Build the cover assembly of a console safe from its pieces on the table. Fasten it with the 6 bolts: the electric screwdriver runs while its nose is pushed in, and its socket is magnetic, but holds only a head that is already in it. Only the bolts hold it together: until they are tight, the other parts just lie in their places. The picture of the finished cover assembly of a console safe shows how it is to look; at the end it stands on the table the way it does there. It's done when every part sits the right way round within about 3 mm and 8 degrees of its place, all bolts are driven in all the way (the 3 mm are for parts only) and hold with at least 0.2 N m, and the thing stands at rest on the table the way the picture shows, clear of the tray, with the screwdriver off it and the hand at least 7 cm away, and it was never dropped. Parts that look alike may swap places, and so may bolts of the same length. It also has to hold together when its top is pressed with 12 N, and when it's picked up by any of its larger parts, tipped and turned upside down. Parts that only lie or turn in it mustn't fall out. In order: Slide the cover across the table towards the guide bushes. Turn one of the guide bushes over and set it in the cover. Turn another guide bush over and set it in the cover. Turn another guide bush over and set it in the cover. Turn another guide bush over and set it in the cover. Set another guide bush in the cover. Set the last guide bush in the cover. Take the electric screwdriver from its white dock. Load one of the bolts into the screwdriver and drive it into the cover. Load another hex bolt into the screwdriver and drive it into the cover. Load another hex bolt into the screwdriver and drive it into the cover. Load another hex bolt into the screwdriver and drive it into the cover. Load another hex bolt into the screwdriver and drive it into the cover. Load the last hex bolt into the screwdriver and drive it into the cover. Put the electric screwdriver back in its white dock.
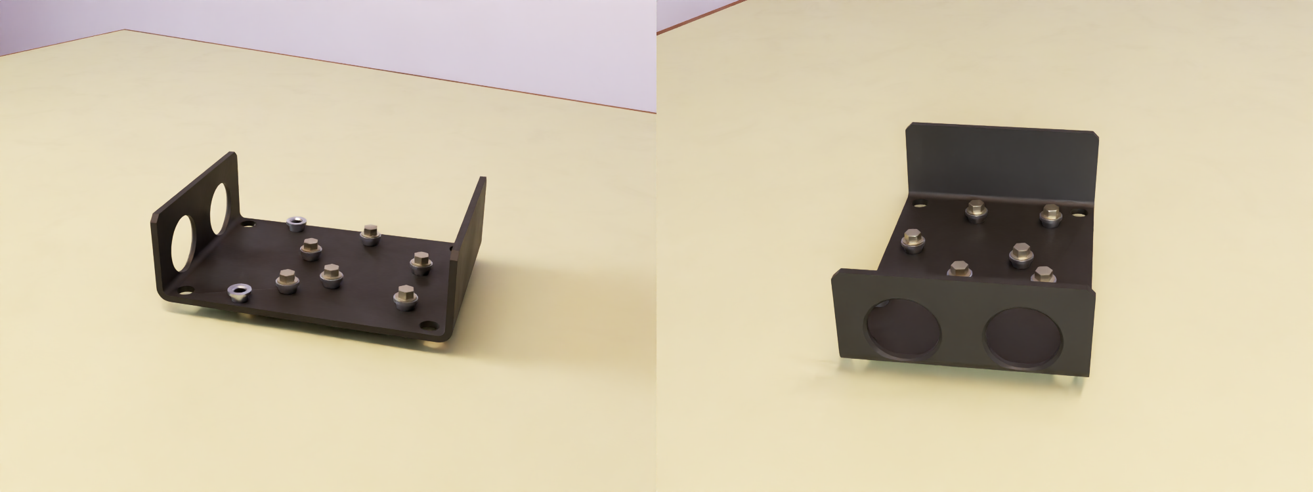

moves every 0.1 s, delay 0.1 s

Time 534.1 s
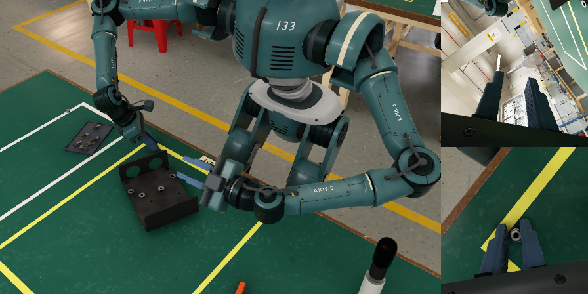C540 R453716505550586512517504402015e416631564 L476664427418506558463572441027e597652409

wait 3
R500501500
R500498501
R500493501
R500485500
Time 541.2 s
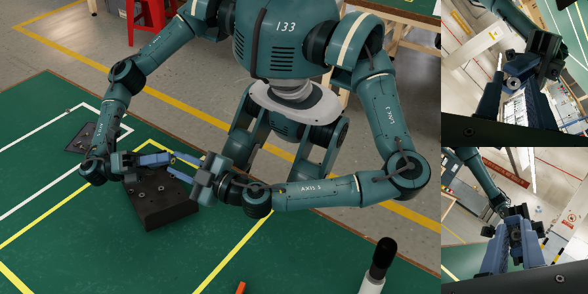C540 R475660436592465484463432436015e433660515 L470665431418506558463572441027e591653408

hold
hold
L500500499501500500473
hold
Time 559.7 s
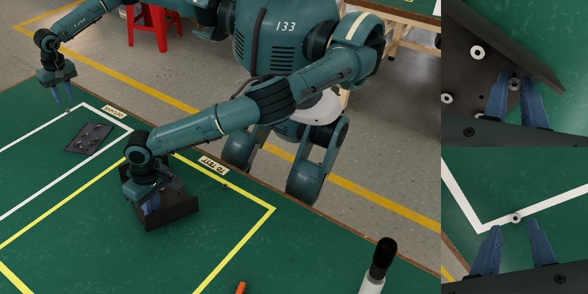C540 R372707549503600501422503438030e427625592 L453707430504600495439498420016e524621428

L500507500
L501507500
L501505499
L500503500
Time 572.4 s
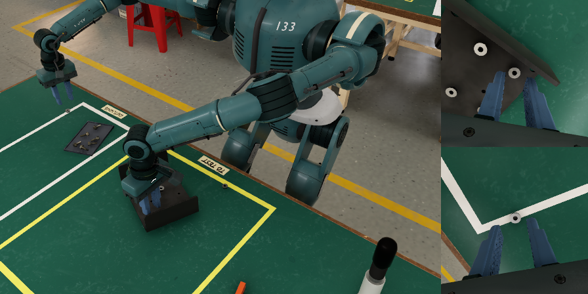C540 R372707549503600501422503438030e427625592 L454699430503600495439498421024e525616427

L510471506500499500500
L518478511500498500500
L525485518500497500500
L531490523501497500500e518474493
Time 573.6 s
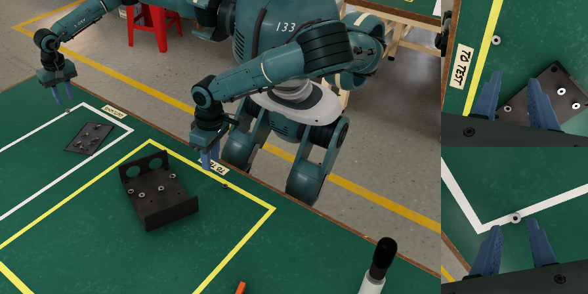C540 R372707549503600501422503438030e427626592 L494688455503600495452498412031e545587422

L517513512
L511517507500499500500
L505521504
L501523501
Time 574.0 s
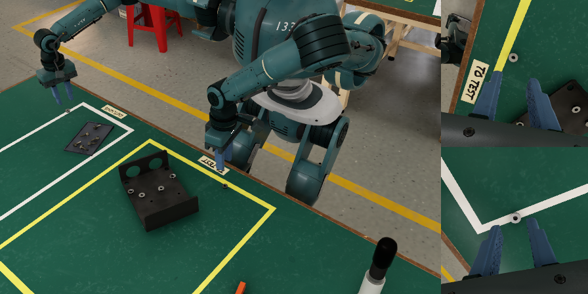C540 R372707549503600501422503438030e427626592 L499695459504600495453497412031e542588423

L500522500
L500519499
L500513500
L500508500
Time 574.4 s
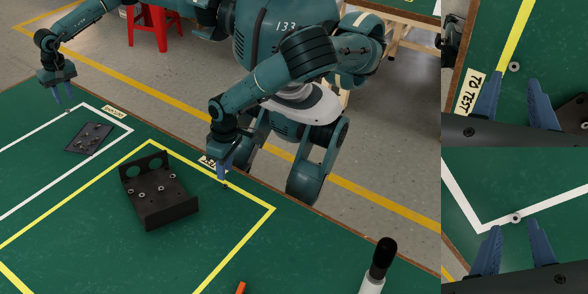C540 R372707549503600501422503437030e427626592 L499703459504600495453498412031e538593423

hold
hold
hold
hold
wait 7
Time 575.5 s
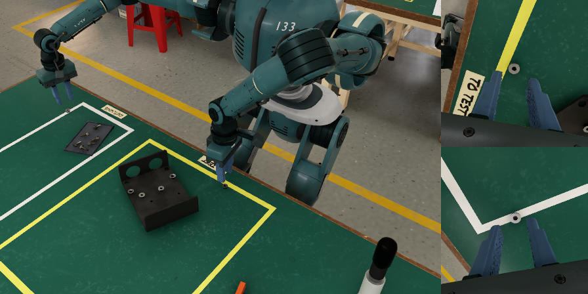C540 R372707549503600501422503438030e427626592 L499704459504600495453498412031e538594423

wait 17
L500501500500500500494
L500504499
L500508499
L501512501e497513496
L501515502e499521491
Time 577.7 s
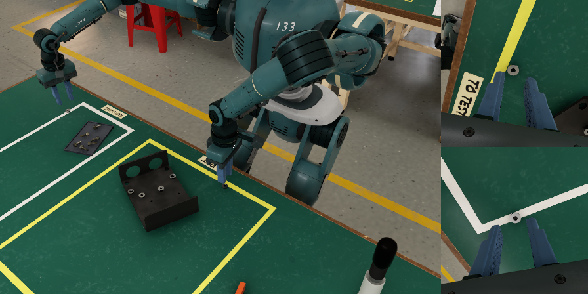C540 R372707549503600501422503438030e427625592 L499706458504600495453497412025e537597422

L500516502e500526490
L499515501e501524491
L499512500500500499500e501519493
L500508500e502514494
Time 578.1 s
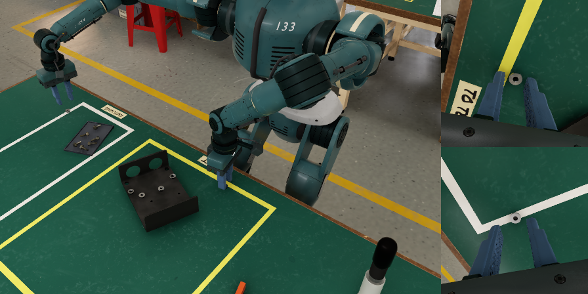C540 R372707549503600501422503437030e427625592 L499713459504600495453498412025e537607418

L500505499
L500503499e504508496
hold
hold
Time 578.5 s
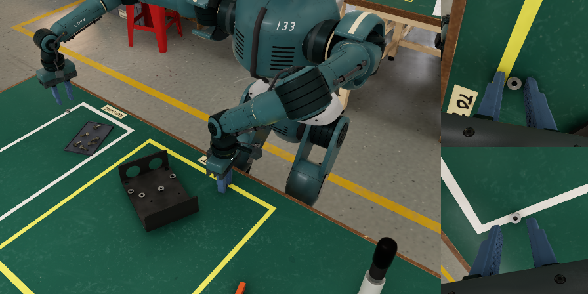C540 R372708549503600501422503437030e427626592 L499715459505600495453498412025e538611417

hold
L500500500500500500476
hold
hold
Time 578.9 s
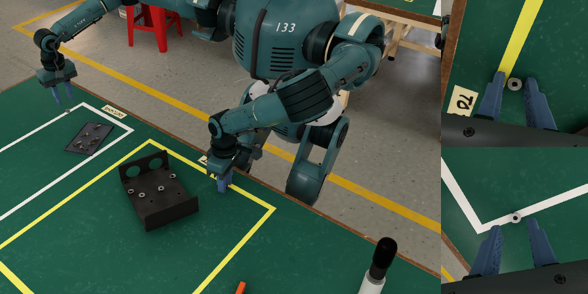C540 R372707549503600501422503438030e427626592 L499715459505600495453498412018e538610417

hold
hold
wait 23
L500496500
L500490500
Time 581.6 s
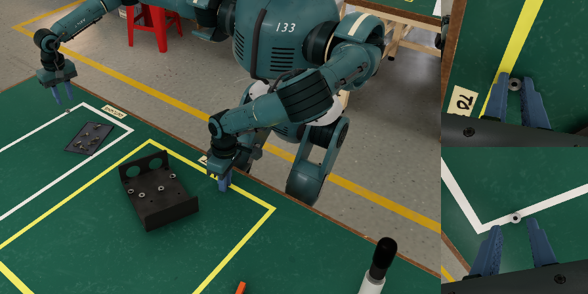C540 R372707549503600501422503438030e427626592 L499714459505600495453498412016e538610417

L501483500
L503476500
L500468500
L497462500500499500500
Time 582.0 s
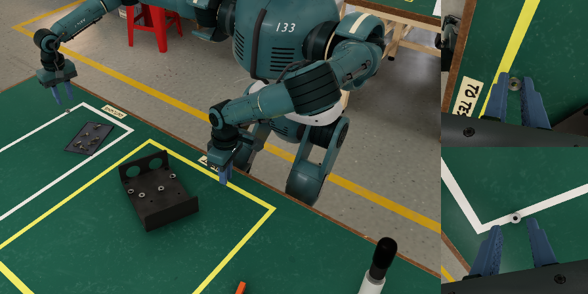C540 R372707549503600501422503438030e427626592 L500704459504600495453498412016e542603416

L491464498500497500500
L486471497500496500500e504484503
L476479494500493500500
L467484491500489500500
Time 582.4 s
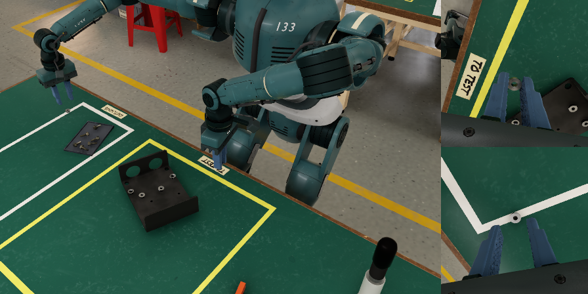C540 R372707549503600501422502438030e427625592 L493691457504600496460498409016e544596417

L460490489500487500500
L455494489500486500500
L459500490500487500500
L467505492500489501500
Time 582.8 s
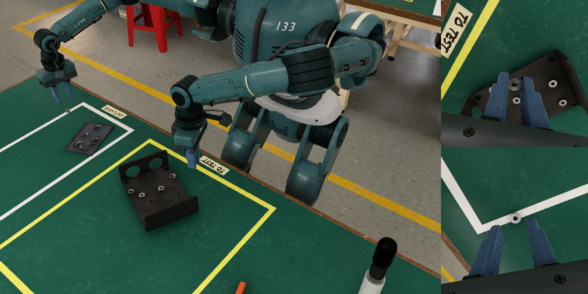C540 R371707549503600501422503437030e427625592 L476688452506600497479498402016e536600421

L477512494500492501500
L486518495500496501500
L493524497499498500500
L498527499
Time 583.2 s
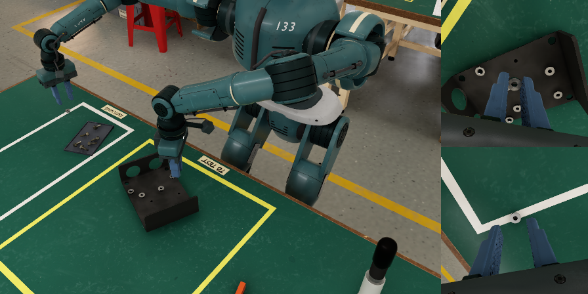C540 R372707549503600501422503438030e427625592 L469695450506600497487498401016e531606423

L500526500
L500521500e496509502
L501515500
L501509500
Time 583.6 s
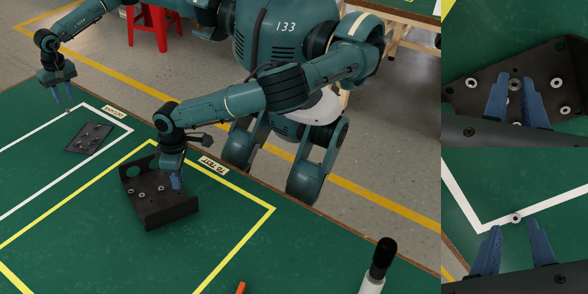C540 R372707549503600501422503438030e427626592 L469704450506600497487498401016e529611424

L501505500
L500502500
hold
hold
hold
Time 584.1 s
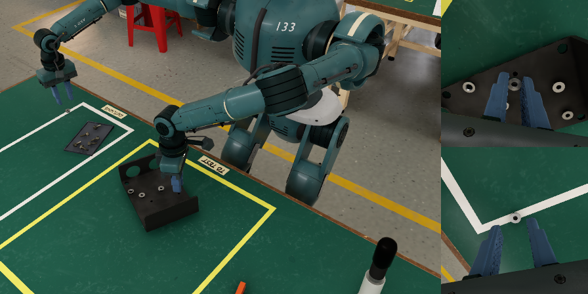C540 R372707549503600501422503438030e427626592 L469706450506600497487498401016e528612424

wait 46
L500501500
L500502500
L499504500
L499506500
L499508500
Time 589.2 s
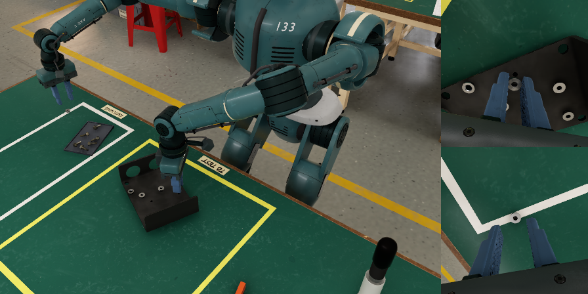C540 R372707549503600501422503438030e427626592 L469707450506600497487498401016e528613425

L500508500
L501508500
L500506500
L500503499
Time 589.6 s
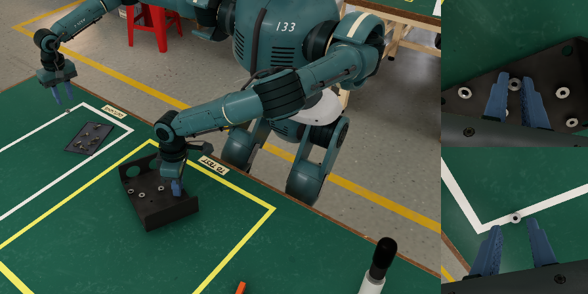C540 R372707549503600501422503438030e427626592 L469711450506600497487498401016e527615425

L500502499
hold
hold
L500500500500500501514
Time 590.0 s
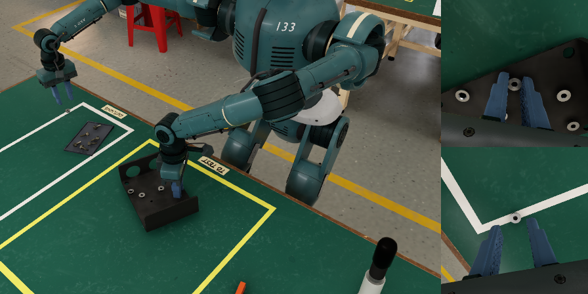C540 R372707549503600501422503438030e427626592 L469711450506600497487498401016e527616425

L500500500500500501507
L500500499500500500500
hold
hold
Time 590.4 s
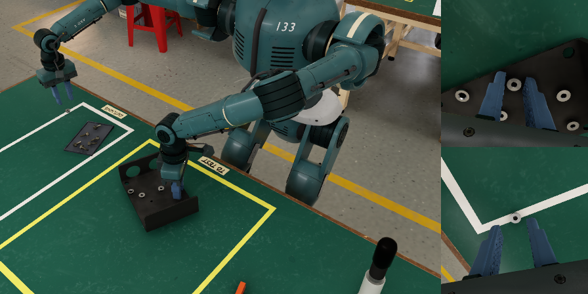C540 R372707549503600501422503438030e427626592 L469711450505600497487498401023e528616425

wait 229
R500501500500500500494 L500499500
R500503500 L500495500
R500507500 L500489500
R499511501 L500481500
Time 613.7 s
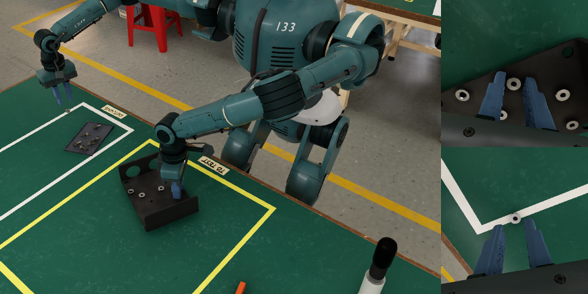C540 R371708549503600501422503438024e426626592 L469710450505600497487498401023e528614424

R499514502 L500474500
R499515502 L500467499
R499515501 L502464497
R499513500 L508464495
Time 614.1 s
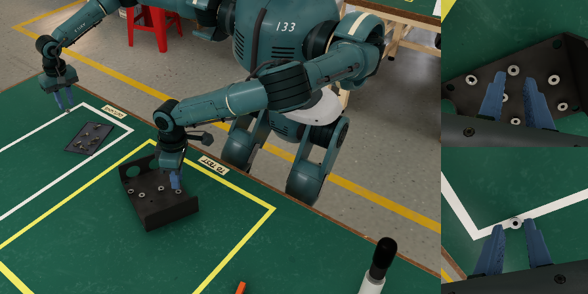C540 R371714549503600501422503438024e425627590 L469697449505600497487498401023e531606423

R499510501 L515467491
R500505501 L522470485
R500502500 L526472479e532479486
L531475476
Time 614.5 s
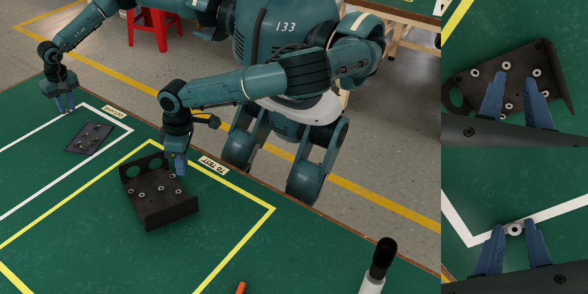C540 R371718550503600501422503438024e425628589 L476683444505600497487498401023e543597418

R500501500500500500476 L534478475
L534478476
L532477476
L532477475e541489493
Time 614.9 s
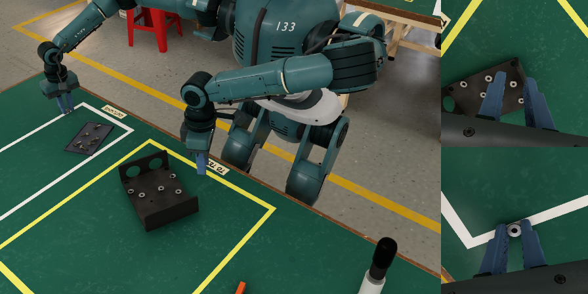C540 R371718549503600501422503438016e425628589 L491673434505600497487498401023e561591412

L533477474
L533477474
L534478473500501499500
L534480473500504499500
